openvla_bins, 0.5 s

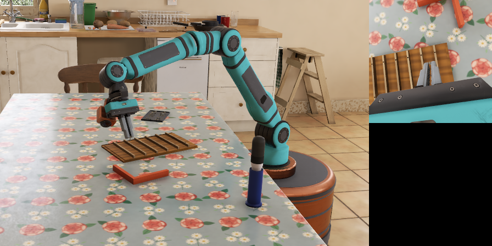R -197 41 1740, 27 95 -12, -81 15 -57, 6. Base. Camera 1395, 3 -95 -30

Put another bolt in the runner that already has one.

129 142 123 127 130 127 12 128 128 128
